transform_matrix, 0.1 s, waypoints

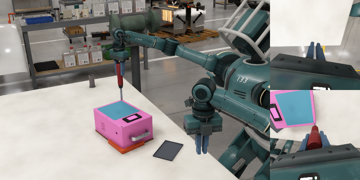R 548 -435 296, 3 2 -100, 50 -87 0, 34. L 420 341 267, 0 -1 -100, -100 9 0, 9. Base. Camera 792 1140 833, -19 -91 -38, -97 22 -5
right matrix: 0.868 0.496 0.027 0.548 0.496 -0.868 0.021 -0.435 0.034 -0.005 -0.999 0.296; gripper: 0.034
left matrix: -0.093 -0.996 0.004 0.420 -0.996 0.093 -0.006 0.341 0.006 -0.004 -1.000 0.267; gripper: 0.009
base: 0.000 0.000 0.000

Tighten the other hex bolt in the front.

right matrix: 0.869 0.494 0.019 0.547 0.494 -0.869 0.023 -0.436 0.028 -0.011 -1.000 0.292; gripper: 0.000
left matrix: -0.093 -0.996 0.003 0.421 -0.996 0.093 -0.006 0.340 0.006 -0.004 -1.000 0.266
